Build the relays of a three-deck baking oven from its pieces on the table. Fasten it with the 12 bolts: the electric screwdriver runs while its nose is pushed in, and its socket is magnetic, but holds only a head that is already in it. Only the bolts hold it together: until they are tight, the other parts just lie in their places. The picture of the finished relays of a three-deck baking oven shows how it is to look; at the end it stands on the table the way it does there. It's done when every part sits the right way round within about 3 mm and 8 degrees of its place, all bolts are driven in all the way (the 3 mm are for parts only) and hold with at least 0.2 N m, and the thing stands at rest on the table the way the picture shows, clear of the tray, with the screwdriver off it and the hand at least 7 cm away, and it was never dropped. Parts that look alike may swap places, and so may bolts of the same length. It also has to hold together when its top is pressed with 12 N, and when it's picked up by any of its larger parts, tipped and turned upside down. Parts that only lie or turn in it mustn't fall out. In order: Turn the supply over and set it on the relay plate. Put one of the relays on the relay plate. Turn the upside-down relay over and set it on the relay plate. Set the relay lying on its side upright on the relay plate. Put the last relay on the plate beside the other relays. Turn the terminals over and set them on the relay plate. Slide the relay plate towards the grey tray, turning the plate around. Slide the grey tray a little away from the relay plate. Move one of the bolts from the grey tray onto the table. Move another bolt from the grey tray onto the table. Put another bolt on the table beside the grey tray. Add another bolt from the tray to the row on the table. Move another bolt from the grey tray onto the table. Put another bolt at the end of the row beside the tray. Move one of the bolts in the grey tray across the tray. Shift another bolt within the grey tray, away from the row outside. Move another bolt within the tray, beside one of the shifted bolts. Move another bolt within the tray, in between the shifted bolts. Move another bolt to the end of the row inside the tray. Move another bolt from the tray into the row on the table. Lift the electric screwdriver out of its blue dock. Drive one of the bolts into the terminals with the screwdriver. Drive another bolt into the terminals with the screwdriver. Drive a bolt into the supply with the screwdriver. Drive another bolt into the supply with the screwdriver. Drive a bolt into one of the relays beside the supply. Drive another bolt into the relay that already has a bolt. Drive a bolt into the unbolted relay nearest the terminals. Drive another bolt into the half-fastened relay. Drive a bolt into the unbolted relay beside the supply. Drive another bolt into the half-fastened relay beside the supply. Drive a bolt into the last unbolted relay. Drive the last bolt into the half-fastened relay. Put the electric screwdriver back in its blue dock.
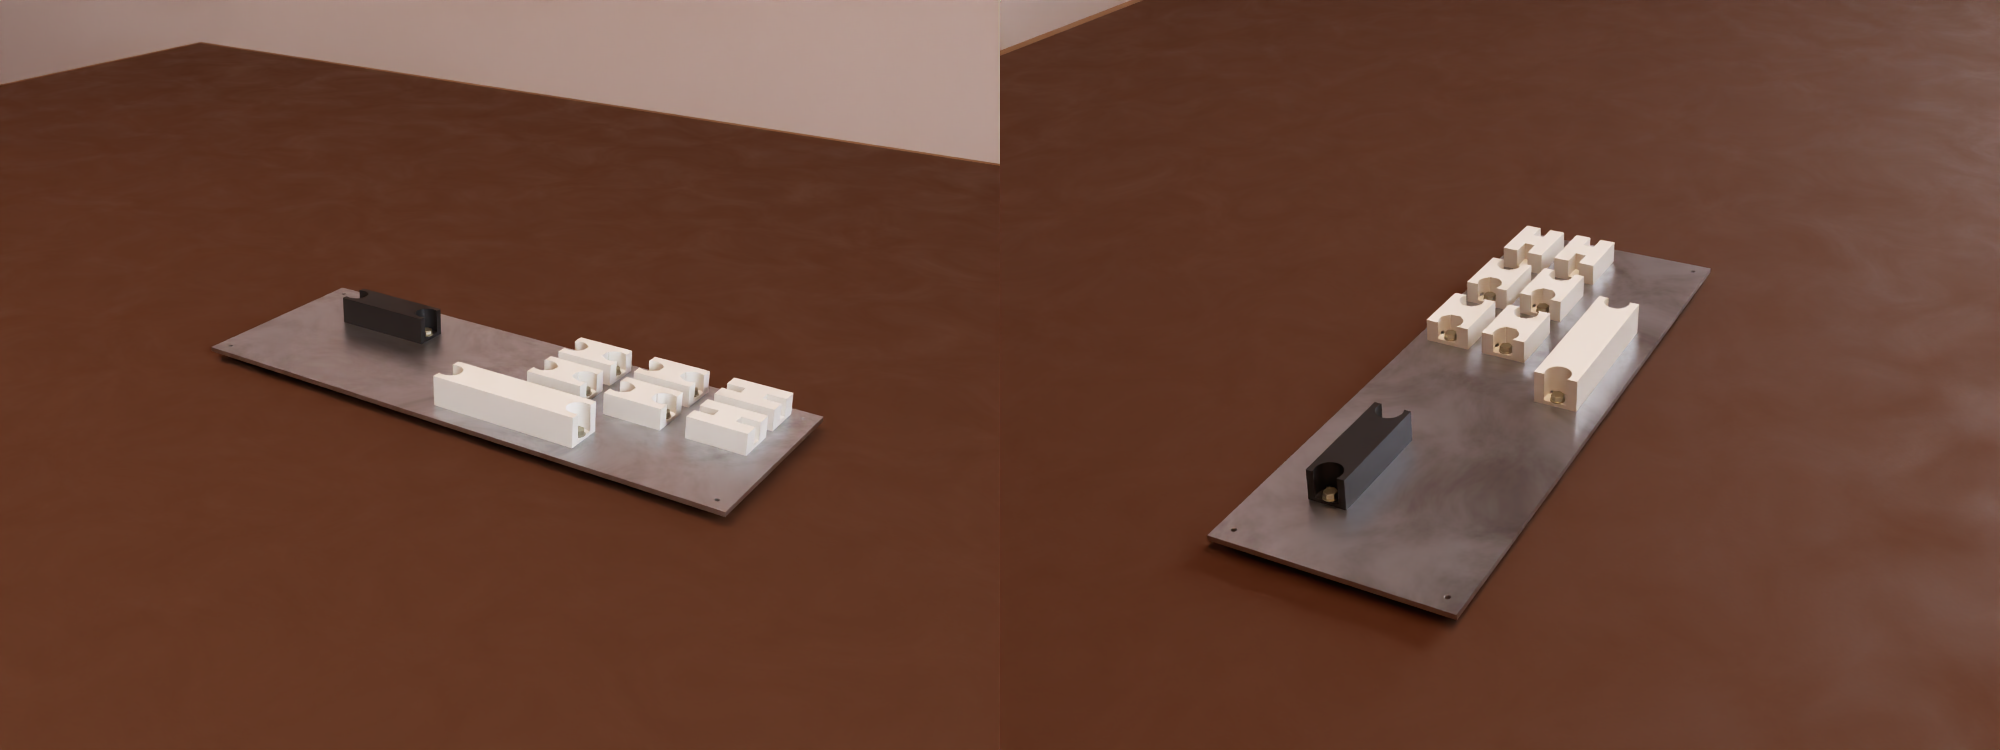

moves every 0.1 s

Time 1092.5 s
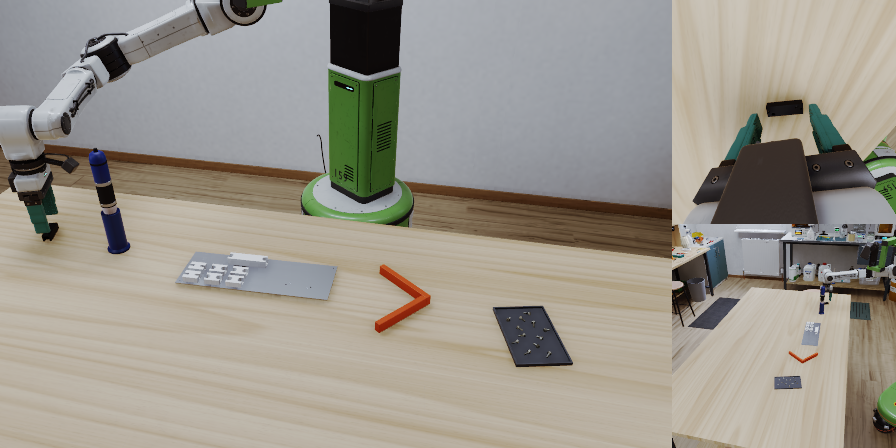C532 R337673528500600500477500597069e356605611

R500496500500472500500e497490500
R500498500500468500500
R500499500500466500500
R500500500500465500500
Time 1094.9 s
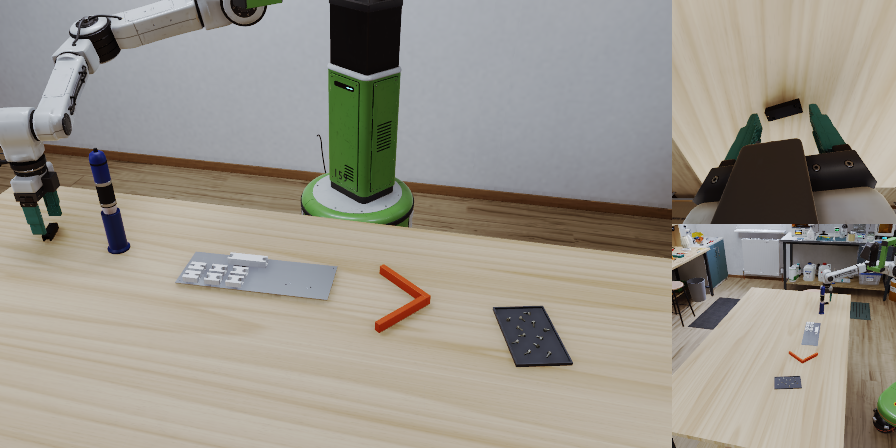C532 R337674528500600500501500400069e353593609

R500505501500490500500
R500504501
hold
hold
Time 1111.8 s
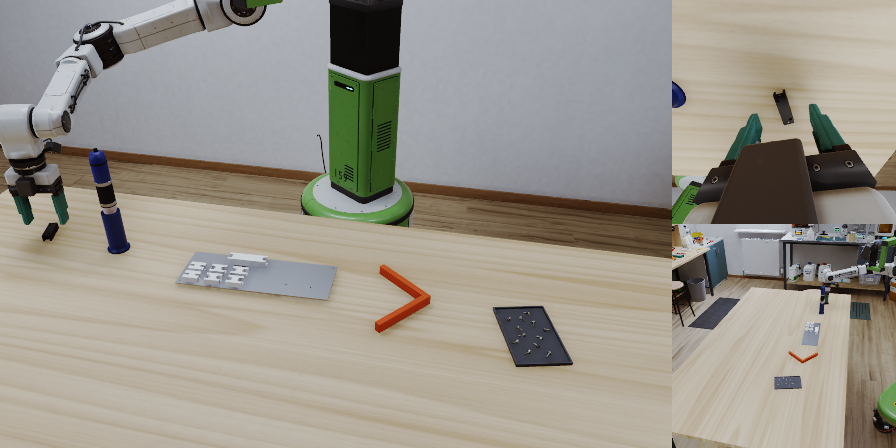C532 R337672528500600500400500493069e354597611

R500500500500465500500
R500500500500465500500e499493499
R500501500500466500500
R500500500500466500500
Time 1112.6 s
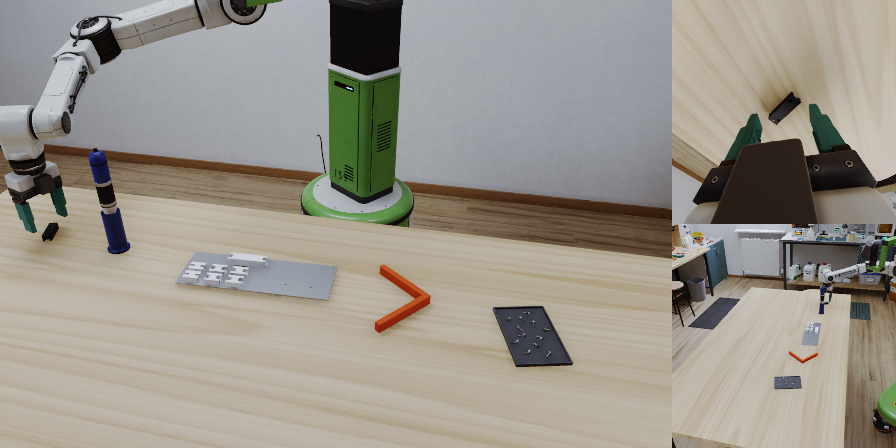C532 R337673528500600500454500411069e353593610

R500501501500466500500
R500501500500468500500e499495500
R500502500500470500500
R501502500500476500500
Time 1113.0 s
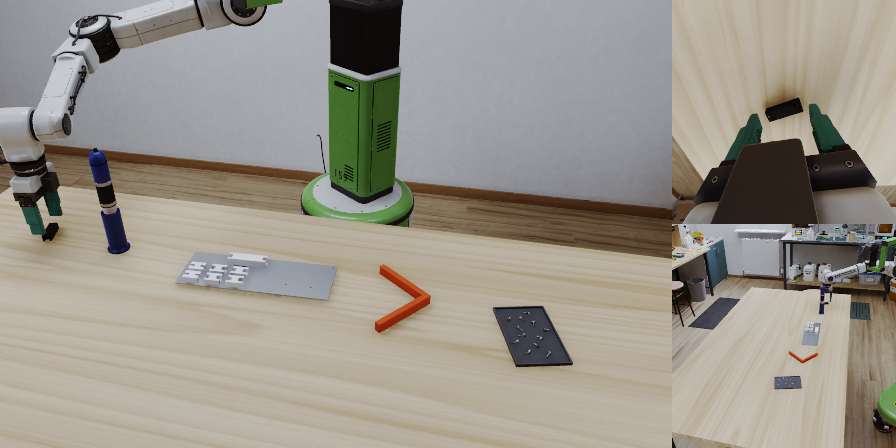C532 R337674528500600500498500400069e353592609

R501502500500483500500
R500503500500491500500
R500503500500496500500
R500502500
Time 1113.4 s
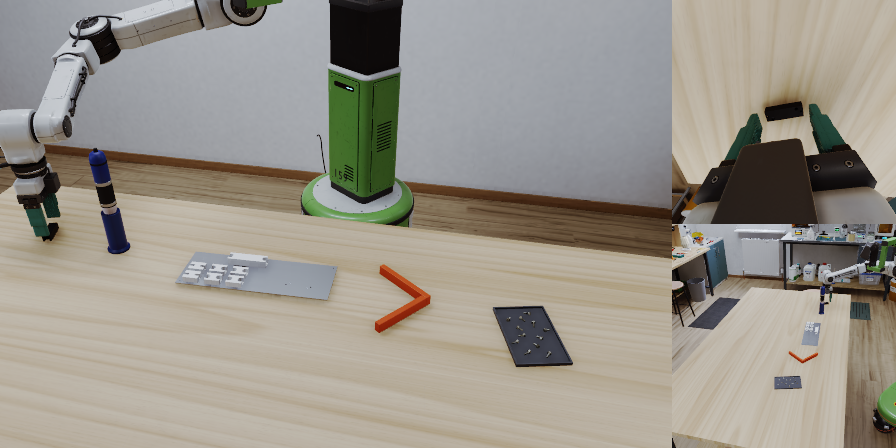C532 R337675528500600500511500401069e353593609

R500501500
hold
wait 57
R500498500
R500497500
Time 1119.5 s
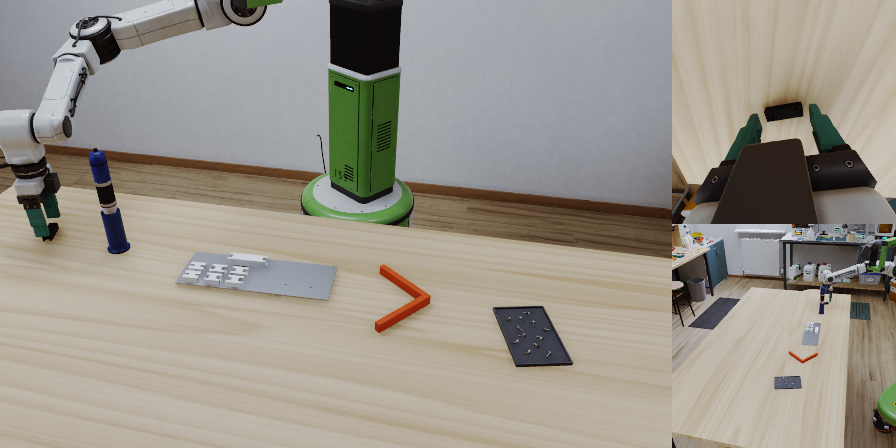C532 R337675528500600500511500401069e353593609

R500495500500503500500
R500493500500507500500
R500492500500514500500e499495502
R500493501500521500500
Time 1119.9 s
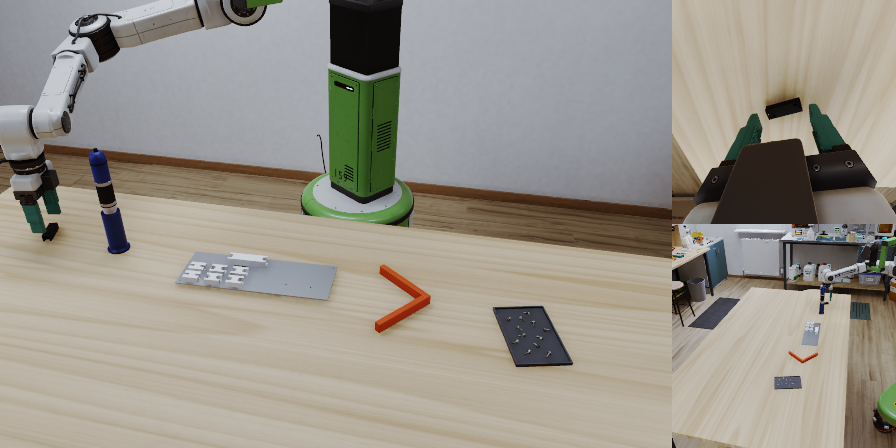C532 R337672528500600500496500400069e353592610

R500495501500527500500
R501498500500531500500e500501501
R501500499500534500500
R500500500500535500500
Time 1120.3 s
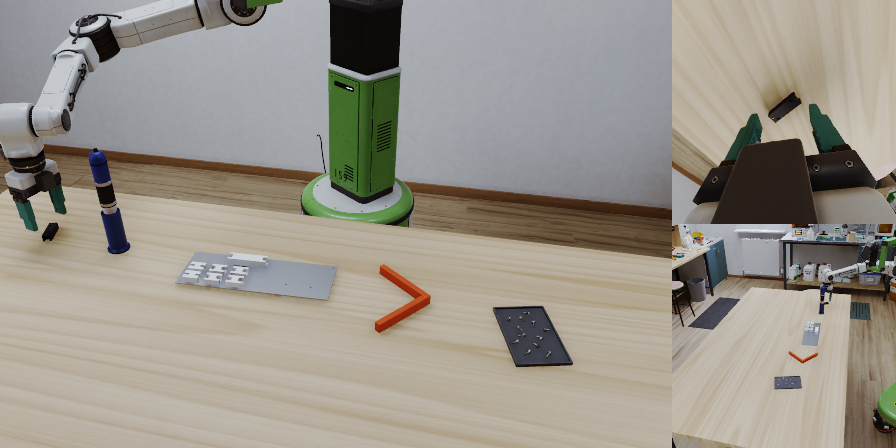C532 R337672528500600500452500413069e353592610

R500500500500535500500
R500500500500535500500e501503501
R500501500500534500500
R500501500500534500500
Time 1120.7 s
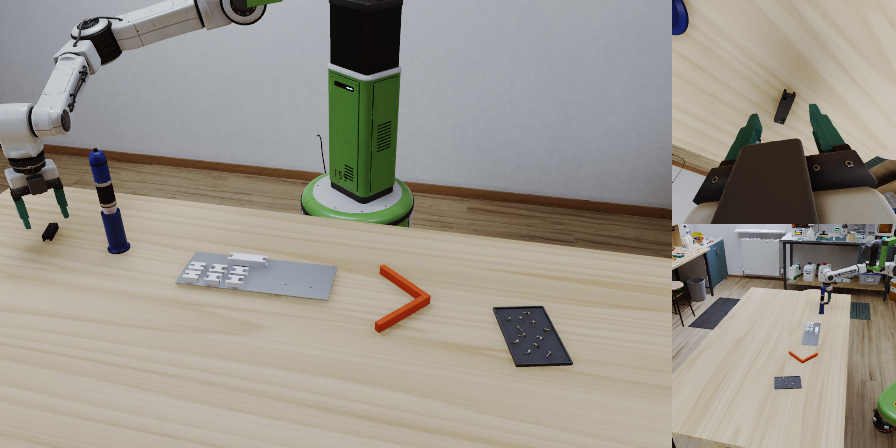C532 R337672528500600500415500447069e353594611

R500501500500535500500e501504501
R500500500500535500500
R500500500500535500500
R500500500500535500500
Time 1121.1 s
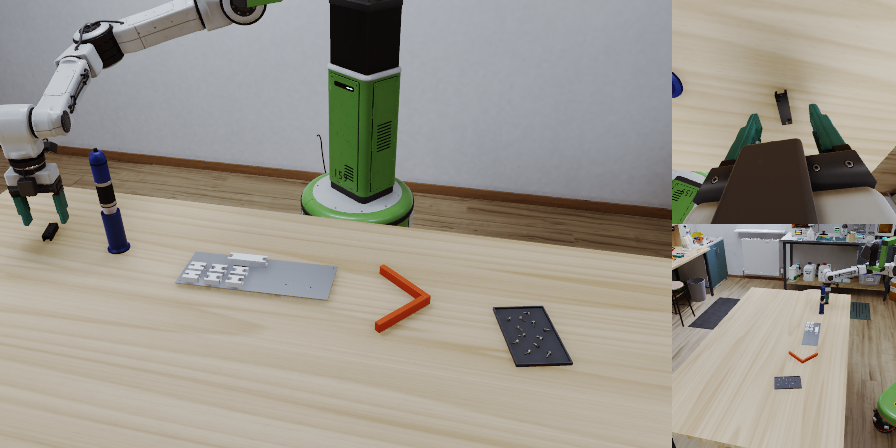C532 R337672528500600500400500496069e354597611

R500500500500534500500e501504501
R501500501500534500500
R501501500500535500500
R500501500500535500500e501506500
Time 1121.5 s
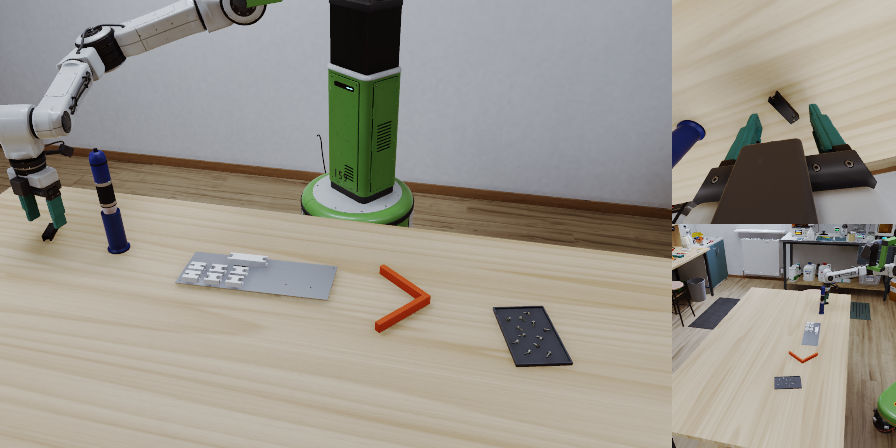C532 R337673528500600500411500545069e355599611

R500501500500535500500
R500500500500535500500
R500500500500534500500e502505500
R500501500500534500500
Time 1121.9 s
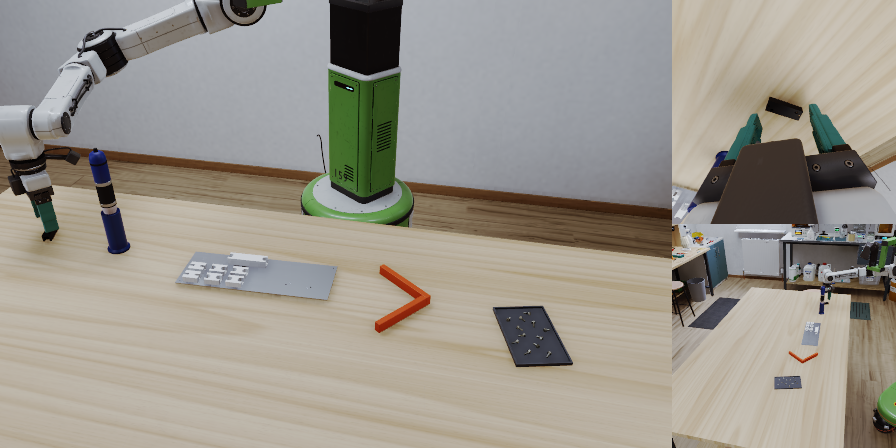C532 R337673528500600500444500583069e355602611

R500501500500533500500
R501502500500531500500
R501503501500525500500e502505500
R500504500500518500500
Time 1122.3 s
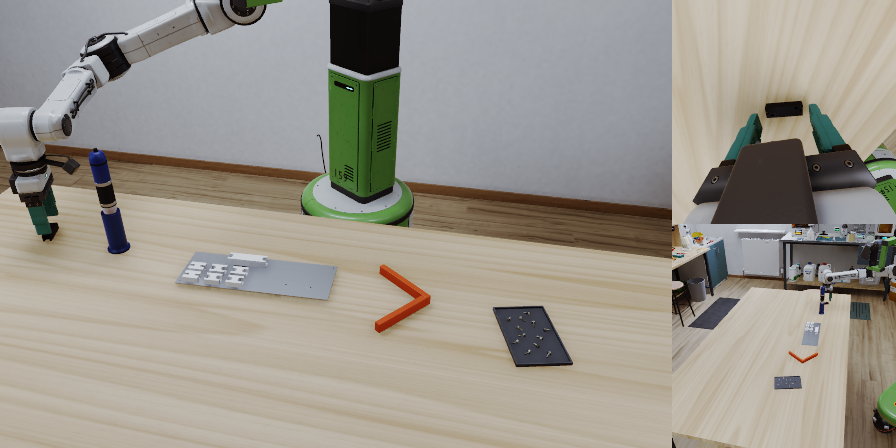C532 R337674528500600500482500598069e356605611

R500504500500511500500
R500503500500505500500
R500501500
hold
hold
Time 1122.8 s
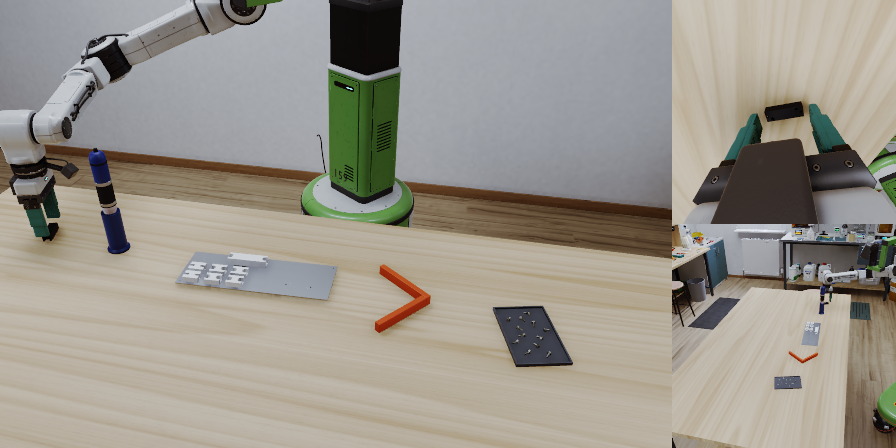C532 R337675528500600500489500599069e357606611

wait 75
R500500500
R500502500
R501505500
R500508501
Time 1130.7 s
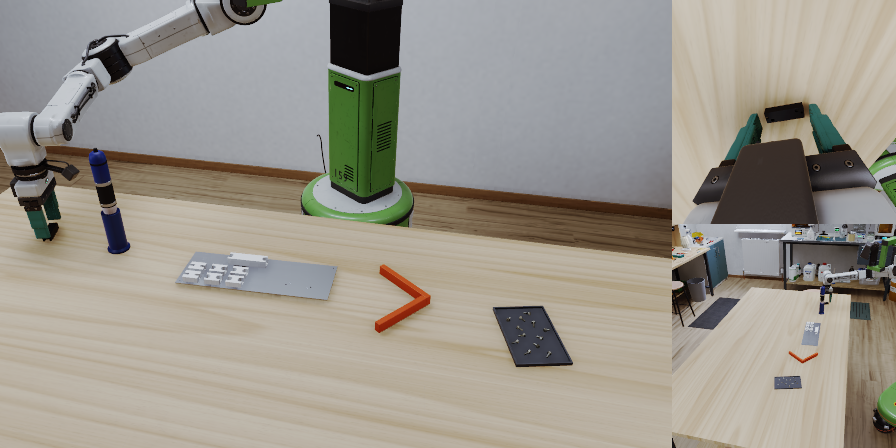C532 R337677528500600500489500599069e357606611

R500510501
R499508501
R500506500
hold
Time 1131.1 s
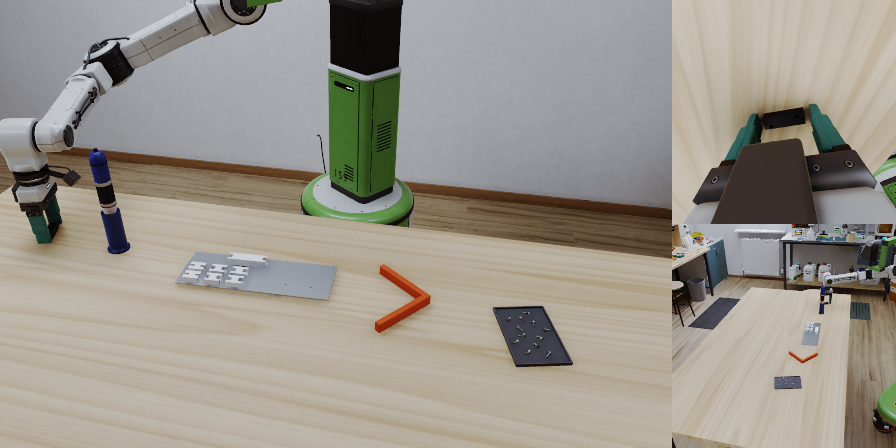C532 R337680528500600500489500599069e358608611

hold
R500500500500500500476
hold
hold
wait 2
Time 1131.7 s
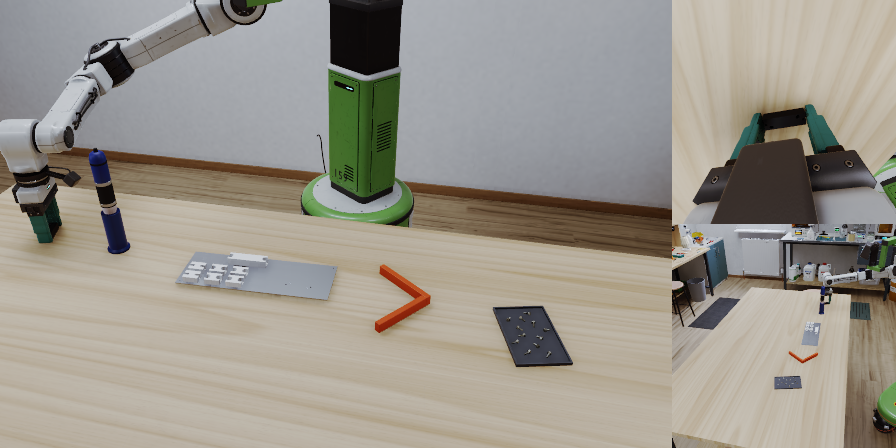C532 R337680528500600500489500599056e358608610

hold
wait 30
R500499500
R500497500
R500493501
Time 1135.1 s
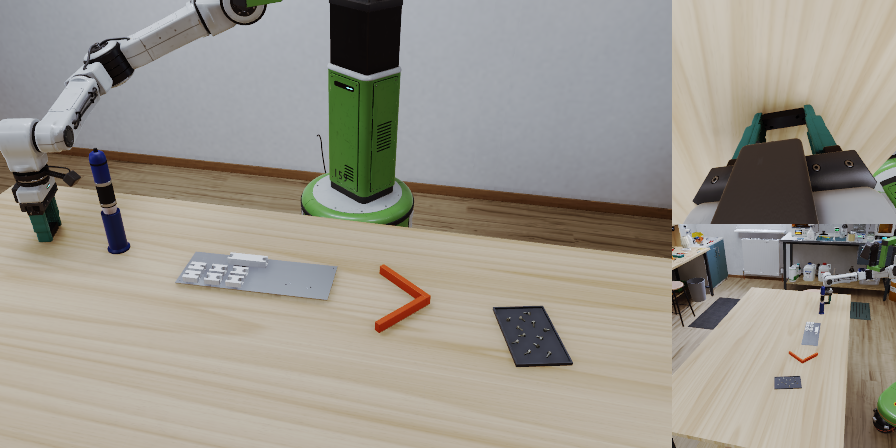C532 R337679528500600500489500599056e358608610

R501488501500497500500
R502481500500492500500e494488503
R504471500500484500500
R506462501500478500500
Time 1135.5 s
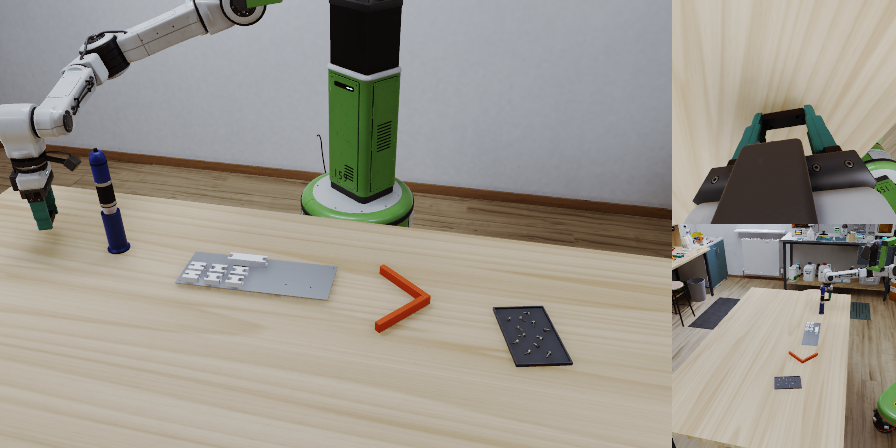C532 R338670528500600500473500596056e356604612

R509455501500472500500e490473506
R511453501500467500500
R516452501501465500500
R521453500501465499500e494471501
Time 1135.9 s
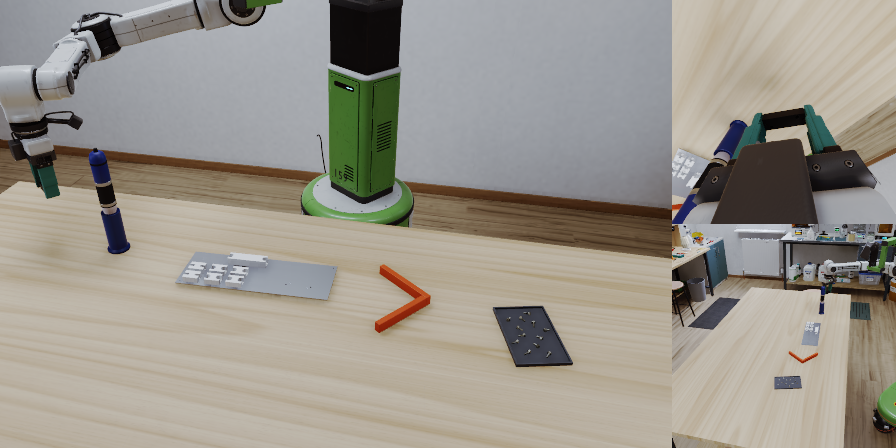C532 R344650529499600500431500573056e352593615

R524453499501465499500
R526455499500464500500
R530458498500464500500
R533461499500465499500e499476495
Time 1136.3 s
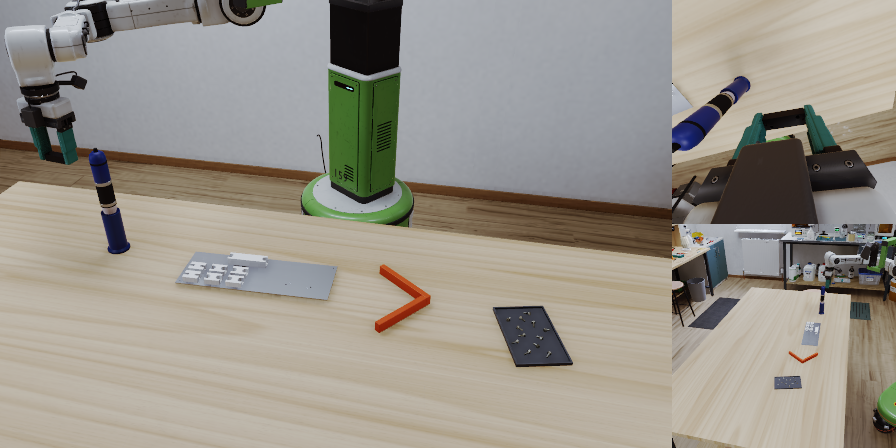C532 R356632528499600500404500529056e351582614

R538465499501465499500
R541468499500465500500
R544472499500465500500
R545477500500465500500e503486487
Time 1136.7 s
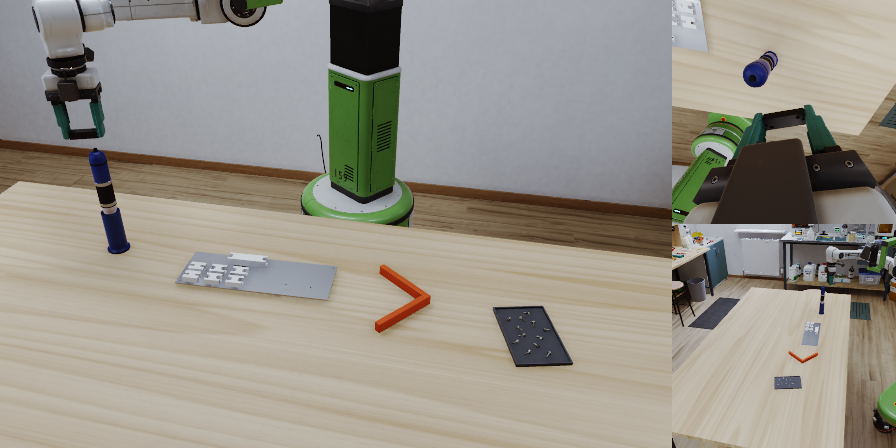C532 R373619528500600499403499477056e351574611

R547483500501465500500
R548489499500465500500e505480484
R548497499500465499500e507482483
R548500499500465499500
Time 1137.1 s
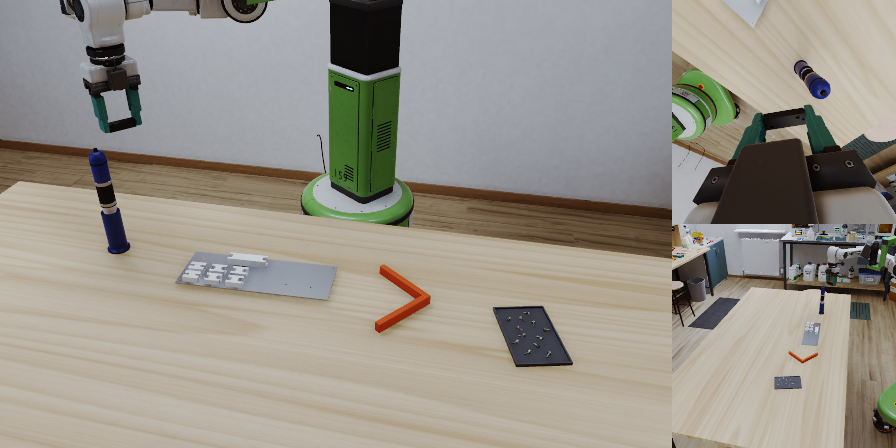C532 R393616527500600500427499432056e353567604

R549507499501465499500
R549509500500465500500e510505474
R548516501500465500500
R546522501500465500500
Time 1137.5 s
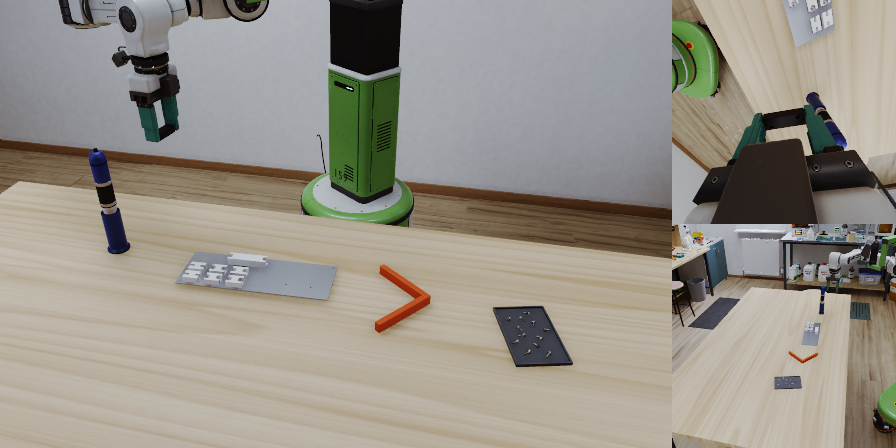C532 R414621527500600500470500404056e357569593

R544528500500465500500
R541530499500465500500
R537533500500465499500e514519478
R532537501500465499500
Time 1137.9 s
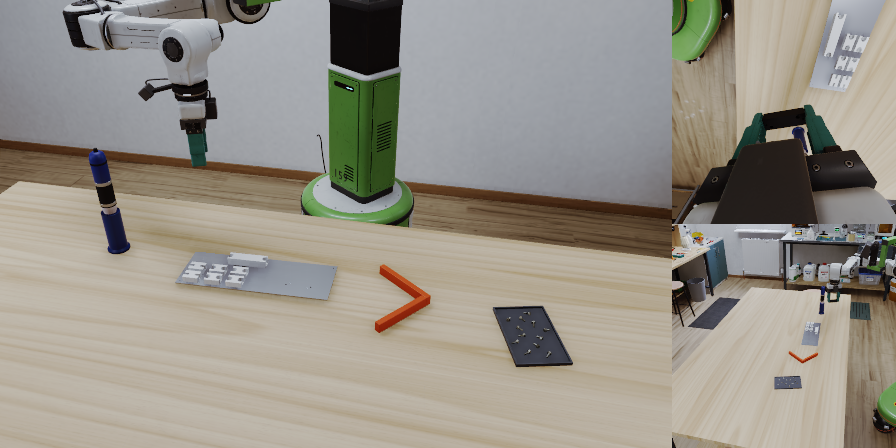C532 R430635527500600500522500402056e363578583

R528539501499465500500
R525541500499465500500
R522546500500465500500
R519548499500465500500e513529491
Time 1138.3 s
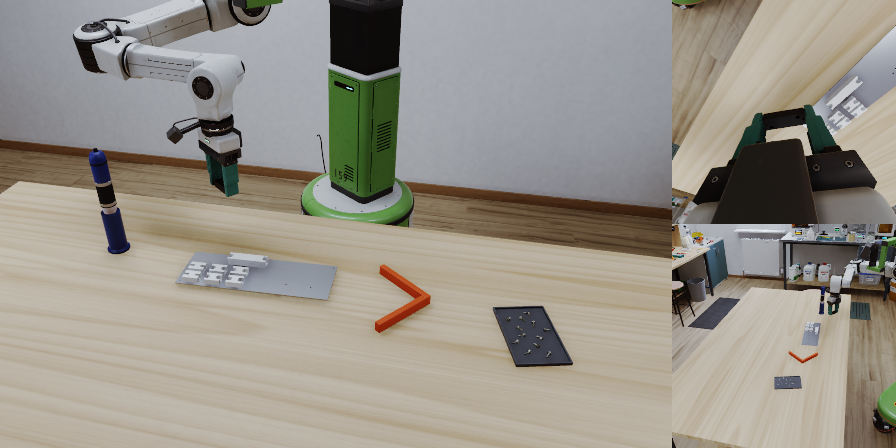C532 R440653527500600501567500426056e369588576

R516547499499465500500
R513545499499466499500
R509542500500470500500
R506536501500476500500
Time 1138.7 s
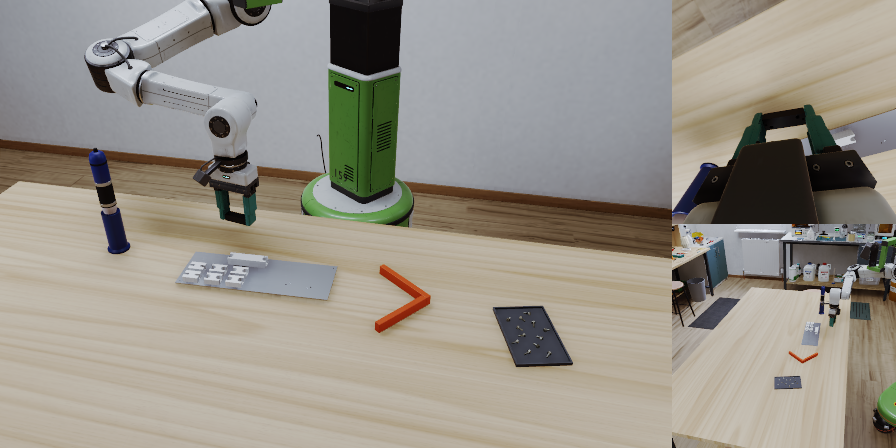C532 R445672526500600501593500464056e374598573

R504527501499484500500
R501519500499491500500
R500512500500496500500
R500507500
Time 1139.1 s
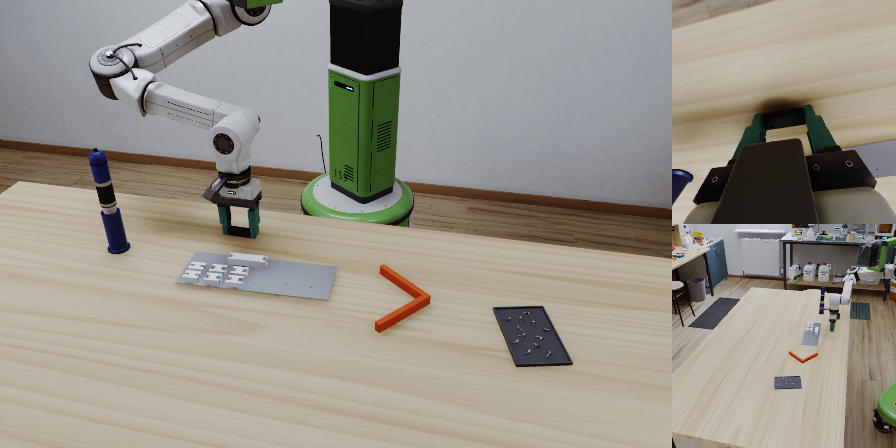C532 R446680527500600500597500476056e376601573

R500504501
R500502501
R500501500
R500501500500500500500
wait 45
R500501500500500500514
hold
hold
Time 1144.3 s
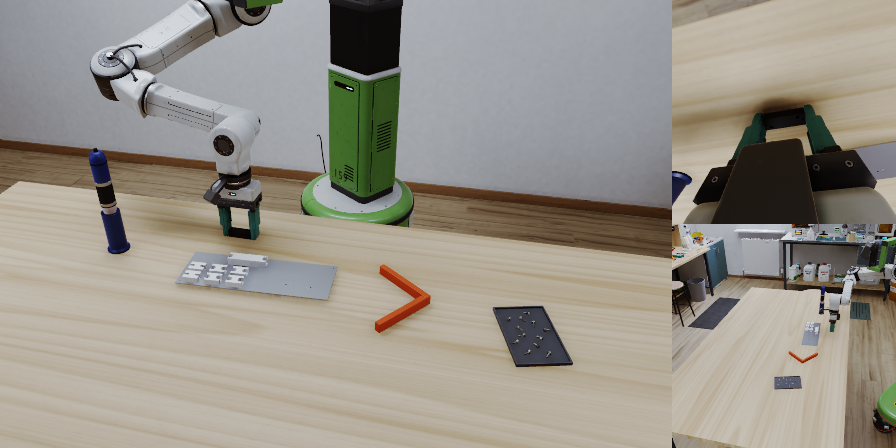C532 R446680527500600500597500476056e376602573

hold
hold
hold
R500499500
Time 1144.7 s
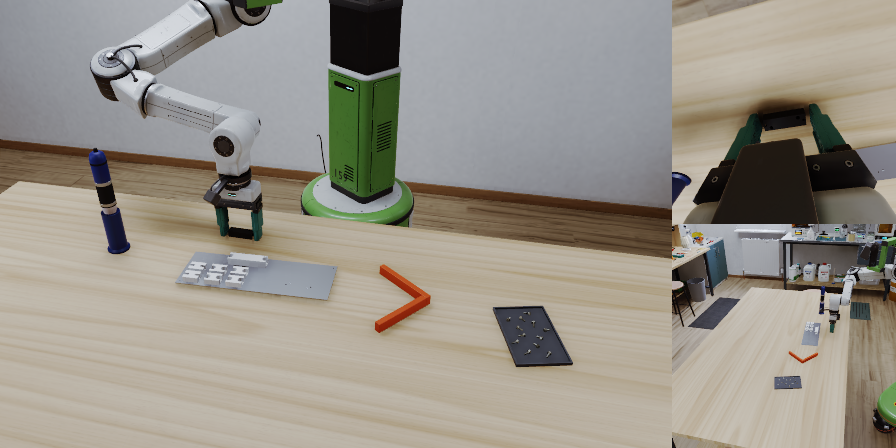C532 R446681527500600500597500476070e376602573

R500498500
R500495500
R500491500500501500500
R500489500501503500500
